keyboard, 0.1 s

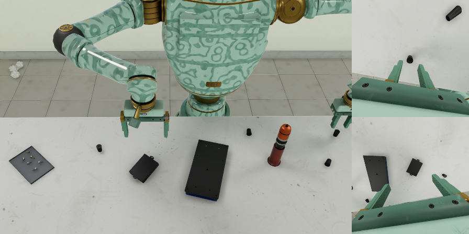R -85 778 677, 0 100 0, -100 0 -1, 110. L 641 951 873, 0 100 1, -100 0 -2, 40. Base. Camera 1772, 1 72 69, 100 -1 0

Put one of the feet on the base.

L> d1 f8 s1 x6
